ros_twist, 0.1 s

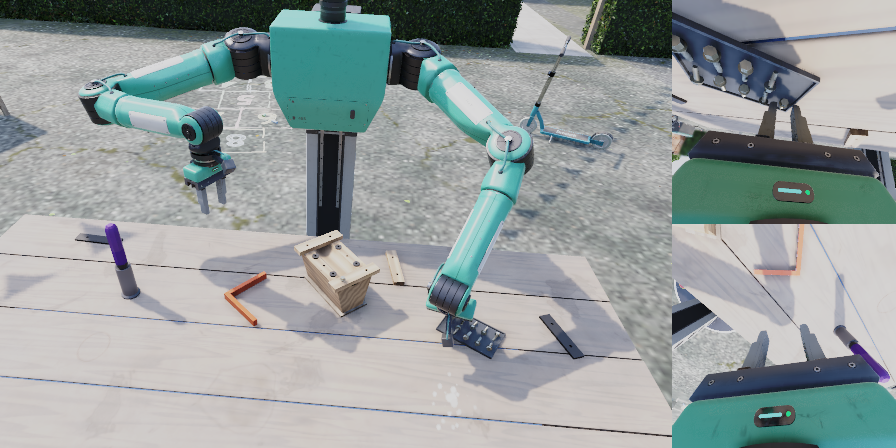R 479 -253 1012, 0 1 -100, 87 -50 0, 46. L 563 370 786, -54 26 -80, -35 -94 -7, 21. Base. Camera 1412 95 1659, -81 -4 -59, -7 100 4

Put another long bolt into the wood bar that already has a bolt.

right_twist: {linear: {x: 0.000, y: 0.000, z: 0.000}, angular: {x: 0.00, y: 0.00, z: 0.00}}
right_gripper: {position: 0.046}
left_twist: {linear: {x: 0.004, y: 0.004, z: -0.011}, angular: {x: 0.00, y: 0.00, z: 0.00}}
left_gripper: {position: 0.021}
cmd_vel: {linear: {x: 0.000, y: 0.000}, angular: {z: 0.00}}
